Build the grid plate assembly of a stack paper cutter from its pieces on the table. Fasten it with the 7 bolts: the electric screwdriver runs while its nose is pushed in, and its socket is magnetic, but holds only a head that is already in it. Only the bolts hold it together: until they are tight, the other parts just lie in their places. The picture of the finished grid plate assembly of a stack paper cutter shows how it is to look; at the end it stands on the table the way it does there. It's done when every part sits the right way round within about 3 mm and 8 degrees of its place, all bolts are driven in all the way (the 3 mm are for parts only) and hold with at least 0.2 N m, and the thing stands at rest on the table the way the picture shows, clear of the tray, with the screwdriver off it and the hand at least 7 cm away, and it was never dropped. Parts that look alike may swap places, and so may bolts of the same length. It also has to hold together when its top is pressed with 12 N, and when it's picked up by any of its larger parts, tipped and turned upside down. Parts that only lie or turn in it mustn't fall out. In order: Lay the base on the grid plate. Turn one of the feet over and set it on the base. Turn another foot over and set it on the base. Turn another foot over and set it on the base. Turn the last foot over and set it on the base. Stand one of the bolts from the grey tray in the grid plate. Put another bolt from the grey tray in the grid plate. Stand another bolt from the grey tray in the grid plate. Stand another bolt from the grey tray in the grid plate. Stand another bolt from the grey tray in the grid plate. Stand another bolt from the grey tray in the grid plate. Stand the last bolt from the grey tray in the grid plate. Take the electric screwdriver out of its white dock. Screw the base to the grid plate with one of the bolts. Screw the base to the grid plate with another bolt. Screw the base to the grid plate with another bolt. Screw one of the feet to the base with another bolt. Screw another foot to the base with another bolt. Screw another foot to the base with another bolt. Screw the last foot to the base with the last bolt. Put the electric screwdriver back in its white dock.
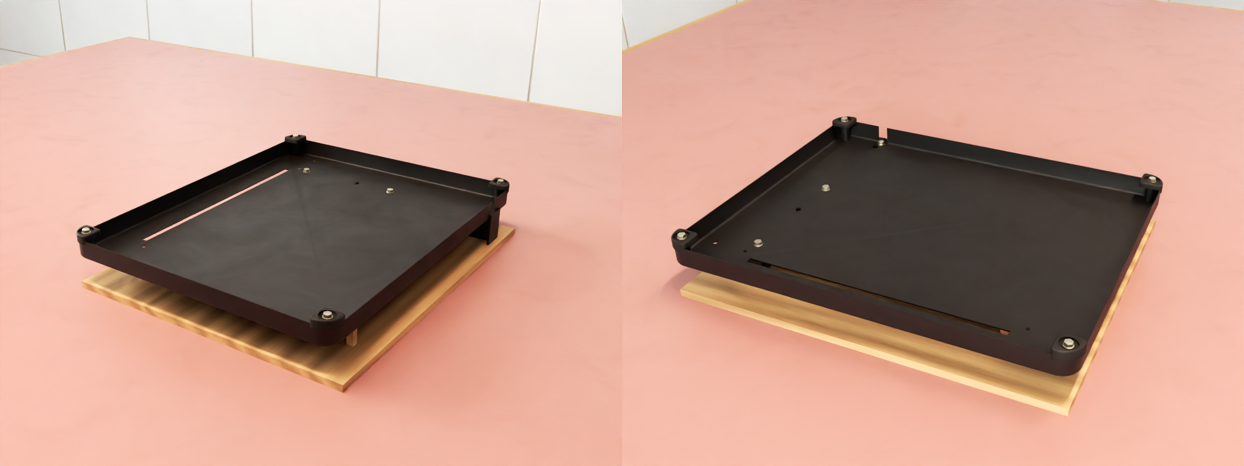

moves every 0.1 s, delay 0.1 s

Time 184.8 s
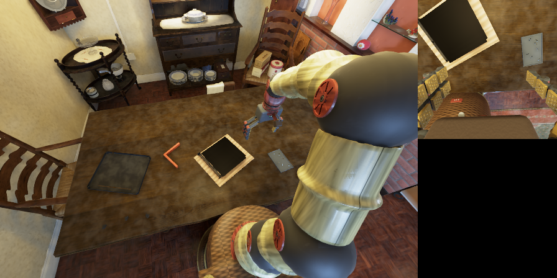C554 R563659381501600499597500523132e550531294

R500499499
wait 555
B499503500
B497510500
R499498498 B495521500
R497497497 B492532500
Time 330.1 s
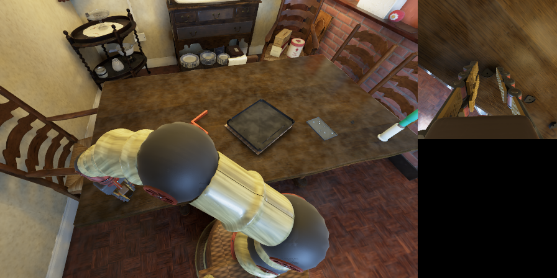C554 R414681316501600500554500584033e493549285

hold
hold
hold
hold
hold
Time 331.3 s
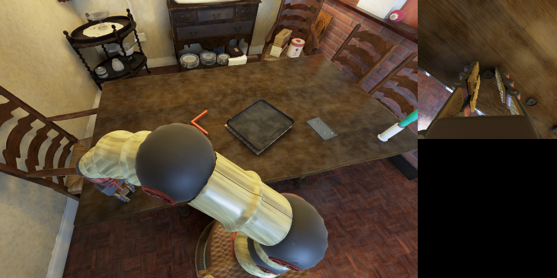C553 R413682315501600500553499584026e492549285

hold
R502499500500500500500
R502499500500500500494
hold
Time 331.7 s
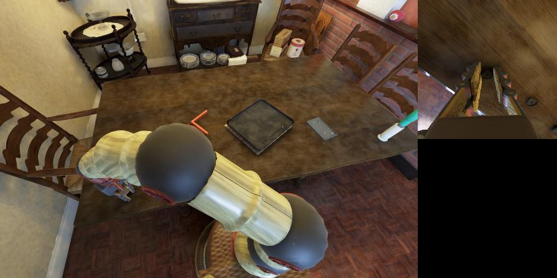C553 R413682315501600500554500584023e492549285

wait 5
R501498500
R501493500
R502485501
R506473504
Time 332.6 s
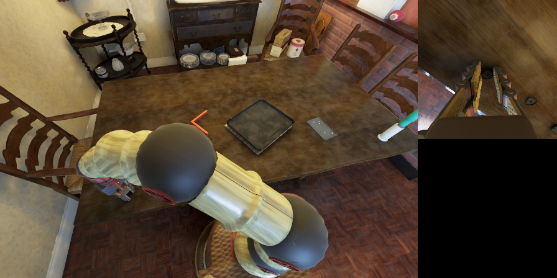C554 R414681315501600500554499584023e493549285

R511465509
R520464517
R529469523500501499500
R536478528
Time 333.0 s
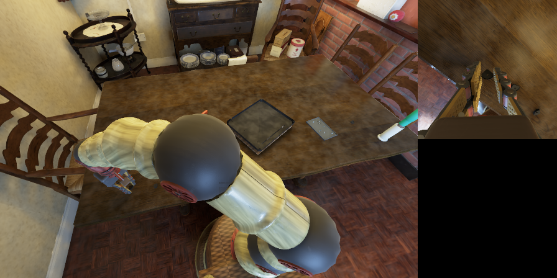C553 R419668321500600500554500584023e500544284

R539485530500502499500
R541491532
R542493533501502499500
R542496535501502499500
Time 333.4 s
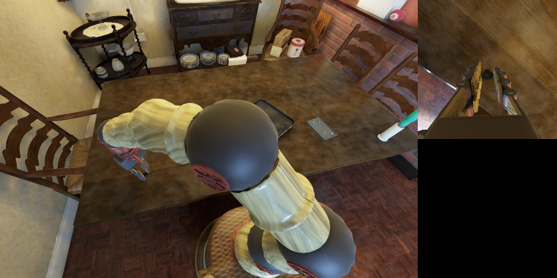C554 R434663333500600499555500583023e510539286

R543498535501503499500
R544498536501503500500
R546498536501503500500
R545499535501503499500
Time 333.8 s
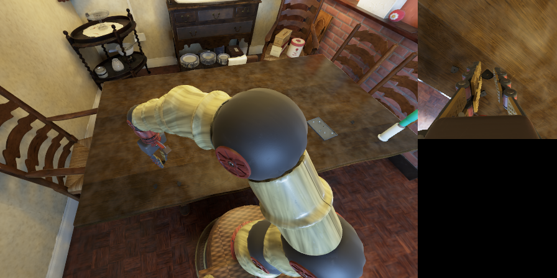C554 R449662346500600500558500581023e518538288

R543500534501503499500
R543500534500503499500
R544498534500504499500
R544499535501504499500
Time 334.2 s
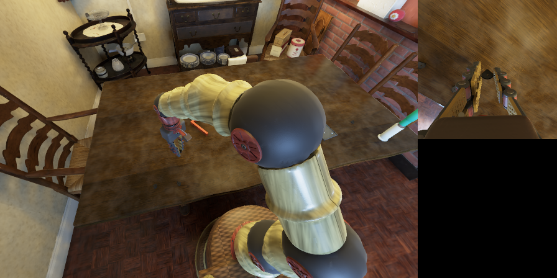C554 R469663362500600499562501578023e524537292

R543500536501503499500
R542503537501502499500
R541504537501503499500
R542505536501503499500
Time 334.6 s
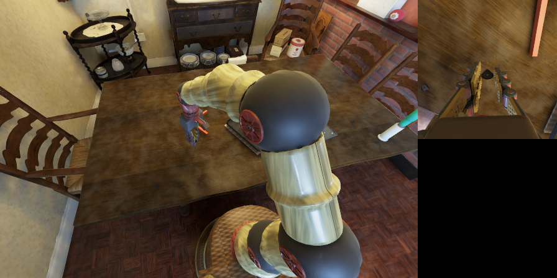C554 R485663377500600499565501576023e527538297

R541506534501502499500
R537512530501502499500
R529518525
R520519516
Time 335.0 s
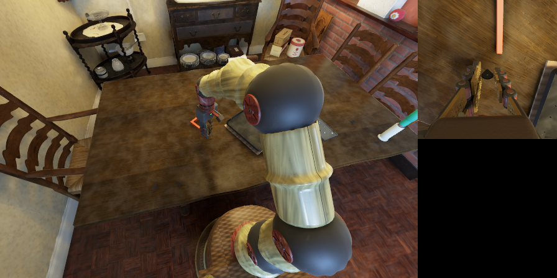C554 R499667389500600499568501574023e530541306

R512514508
R506507502
hold
hold
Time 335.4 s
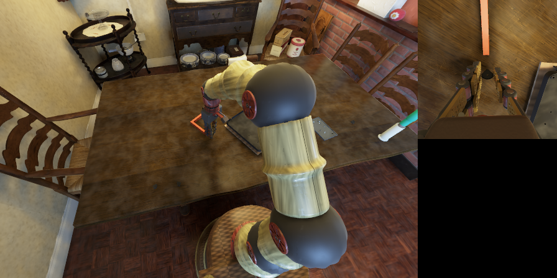C554 R505673393501600500568499573023e531543310

hold
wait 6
R498499501
R494500504
R490501507
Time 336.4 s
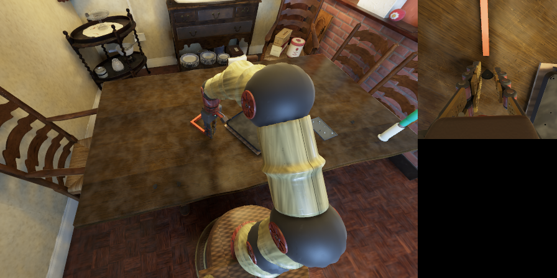C554 R504673394501600500568499573023e531544311

R488502510500501500500
R491503509
R496505505
R499505501
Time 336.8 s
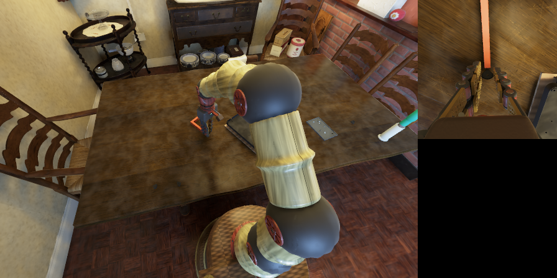C554 R500675397502600499569499573023e528546315

R500506499
R501507499
R502507500
R501508501
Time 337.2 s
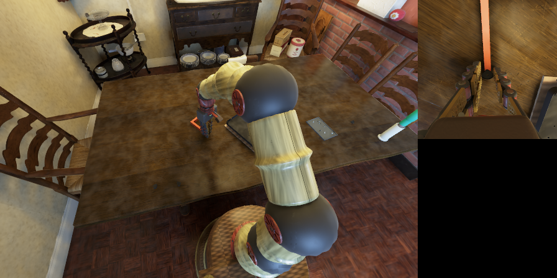C554 R499677398501600500569499573023e527547316

R500510502
R499508503
R498504503
R498500502
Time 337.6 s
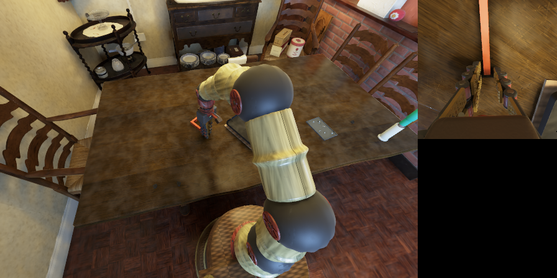C554 R499680398502600499569499573023e527549318

R498498502
R498498502
hold
R498498502501500501500
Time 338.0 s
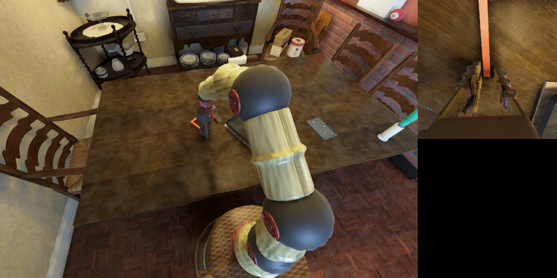C554 R498681399502600499569499573023e526549319

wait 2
R499497502
R500496500502500502500
R502495498503500503500
R504493496505500505500
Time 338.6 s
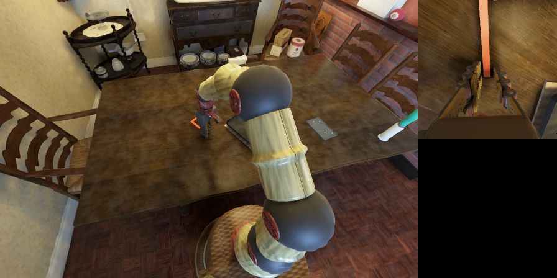C554 R498681399501600500569499573023e526549318

R505491494507500508500
R506491494512500513500e518492472
R505490495516500517500
R504490495518500519500
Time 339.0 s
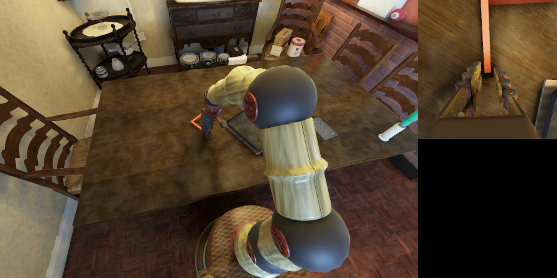C554 R500678397490599510569500573023e532544310

R502489498518500519500
R501493500517500518500
R499495503516500517500
R495496506515500515500e510534471
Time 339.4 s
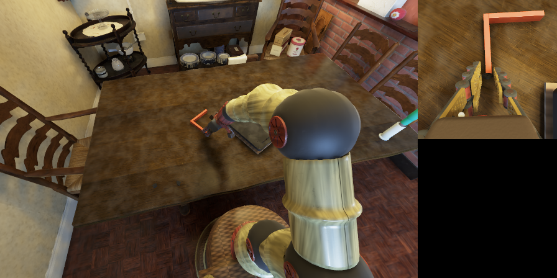C554 R500673397463586535569500573023e539544296

R492497508514500514500
R492499507511500511500
R494498507508500508500
R496501504504499504500e500509503
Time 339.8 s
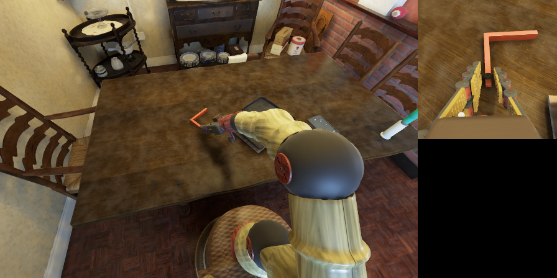C554 R497670400450571549569500572023e543554286

R498501502
R499500501501500501500
hold
hold
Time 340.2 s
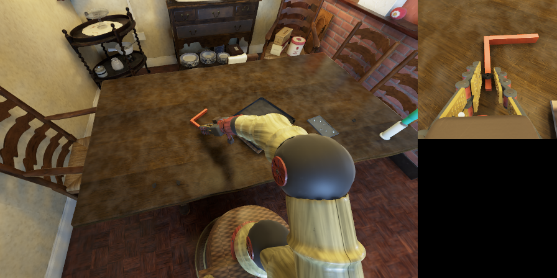C554 R496673401447569550569500573023e543558286

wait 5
R501498499500500500515
R501498499500500500508
hold
hold
hold
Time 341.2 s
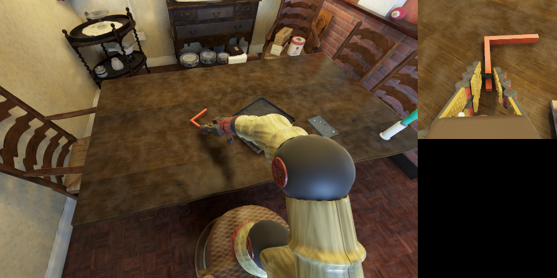C554 R496672401447569550569500573024e543558286

hold
hold
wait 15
R501497500
R501494500
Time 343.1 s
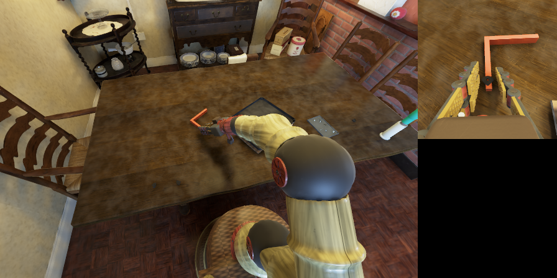C554 R496672401447569550569500573031e543558286

R501491499499500500497
R501489499496502499507
R500489499492505498500
R499492499486509496500
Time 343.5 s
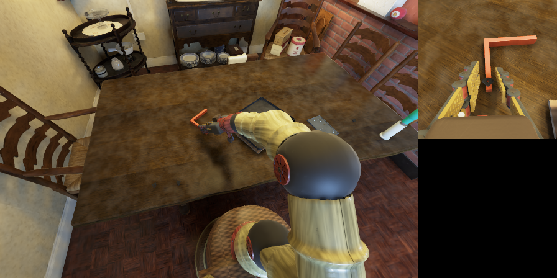C554 R496669401449571549570502571028e543555286

R499497498482511495500
R500500499481513495500
R500502498481514494500
R500501497481515493500
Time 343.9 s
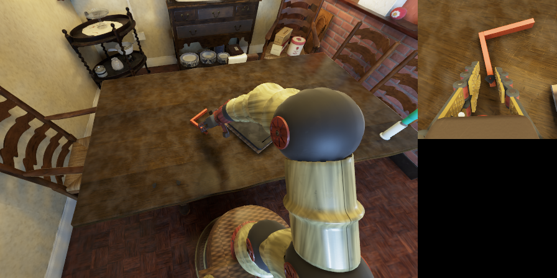C554 R496669400461584538581512557028e540543295

R500500498481516492500
R500500498481517491500
R500501498480519489500
R500501497480521487500
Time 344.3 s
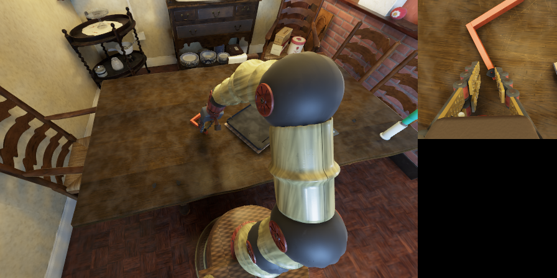C554 R496669399476594523592514537028e534536305

R501501498482521486500
R502503498487517488500
R502505499491512492500
R502506498495506496500
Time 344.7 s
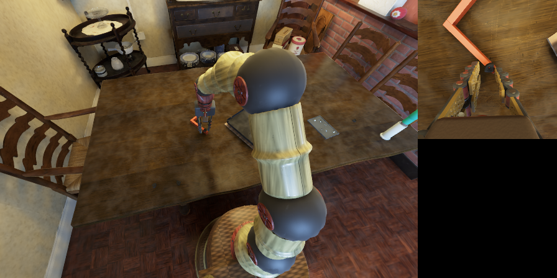C554 R496671398499600502600501506028e527540315

R501505500
R500503499
R500501499
hold
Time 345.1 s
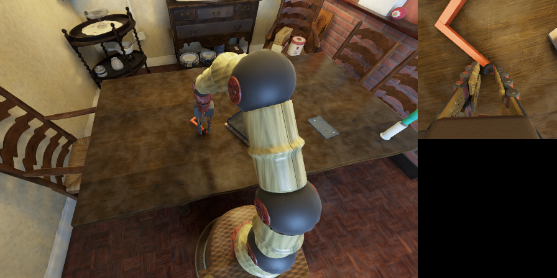C554 R496673398501600499600499503028e525542318

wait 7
R501499500
R501500499
hold
hold
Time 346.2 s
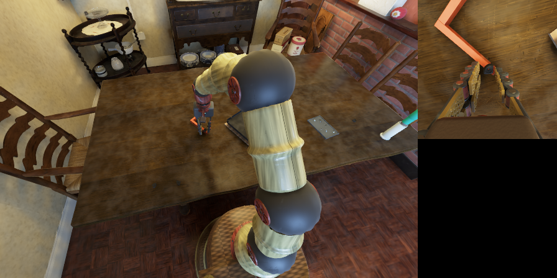C554 R496674398501600499600499503028e525542319

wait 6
R501499500500500500484
hold
hold
hold
R502499499
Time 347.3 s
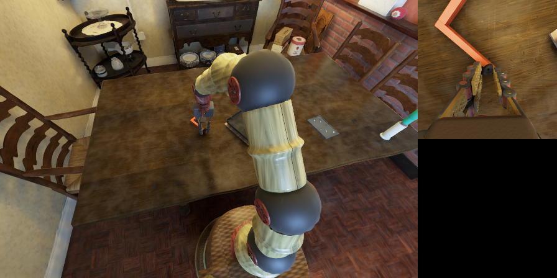C554 R496674399501600499600499503018e525542319

hold
hold
R501499499500500500492
hold
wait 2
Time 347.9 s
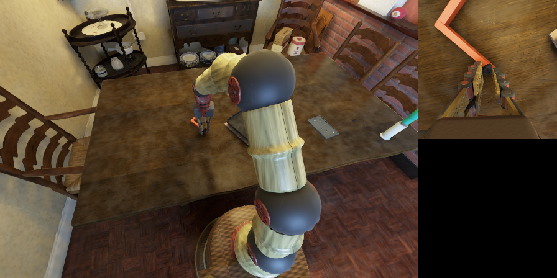C554 R496674398501600499600499503018e525542319

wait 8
R502495500
R503489501
R508478506500502500500
R515469511500505500500
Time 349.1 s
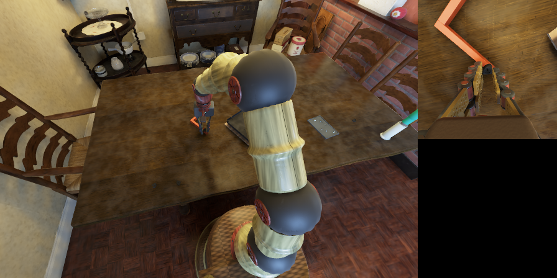C554 R496672399501600499600499503017e526542318

R525469518499509500500
R535477523498512500500
R542486528497513500500
R546490531498514500500
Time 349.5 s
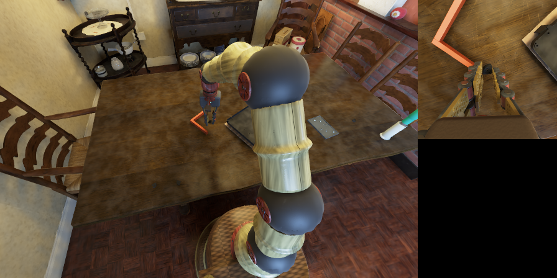C554 R505662406501600498600499492017e530540319

R547494532498515499500
R547496531498515499500
R547499531498514499500
R547498532498514499500
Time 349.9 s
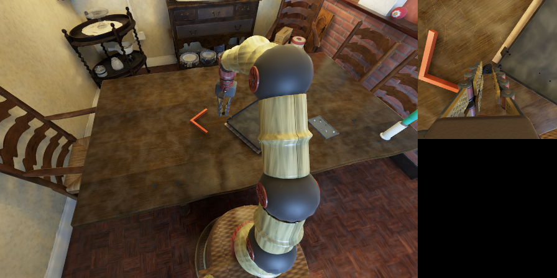C554 R521659417500600494597499474017e537545328

R547498532498514498500
R548498531498513498500
R547499532498513498500
R545500533498513498500
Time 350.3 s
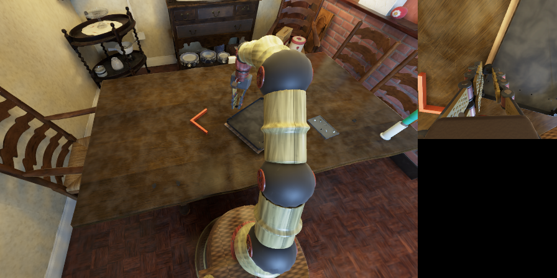C554 R542659431499599490589496454017e544553339

R544501533499512498500
R544501532499512498500
R545499531498512498500
R545498530498511498500
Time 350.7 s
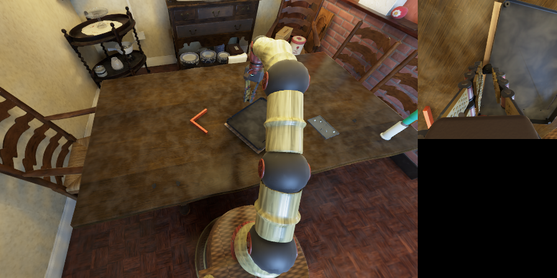C554 R561660445499599487579492439017e553566351

R540500526498510499500
R532501521499508499500
R527502518499507498500
R520502514500505498500
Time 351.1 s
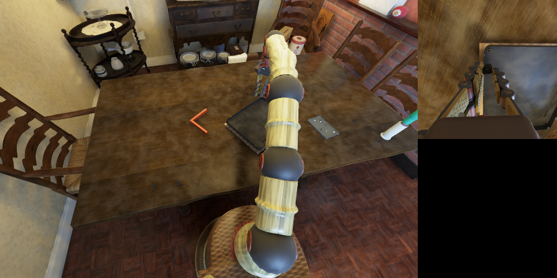C554 R577660456498599483569489428017e561586363

R513504508500503499500
R505502501e505567517
Re502550512
hold
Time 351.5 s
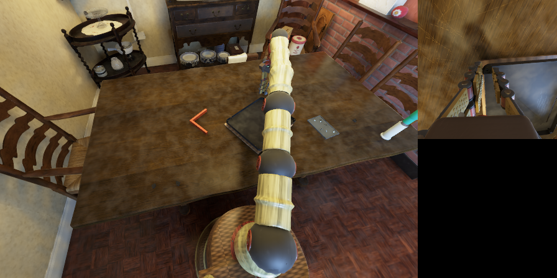C554 R584661462498599483565488425017e565609371

hold
R497499493500500500500
hold
hold
